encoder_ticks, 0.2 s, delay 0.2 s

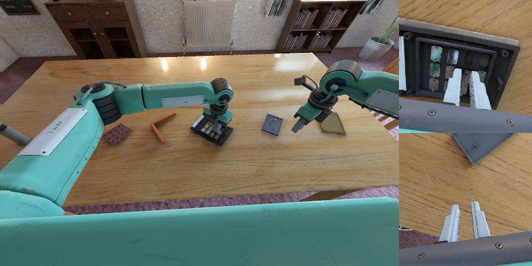R joints 93 77 -96 123 -91 87 13, 455 -388 133, 0 0 -100, 53 -85 0, 18. L joints 78 5 -93 85 -102 85 -137, 544 -101 31, 0 0 -100, -62 -79 0, 14. Torso joints 560. Base. Head -3 54. Camera 128 -6 581, 58 -3 -81, -5 -100 0
3105,2926,955,3442,1012,3034,2201,18,2933,2100,995,3010,887,3018,487,14,560,0,0,2048,2013,2663

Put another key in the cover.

3105,2926,955,3442,1012,3034,2201,18,2931,2100,994,3008,885,3015,486,10,560,0,0,2048,2013,2663
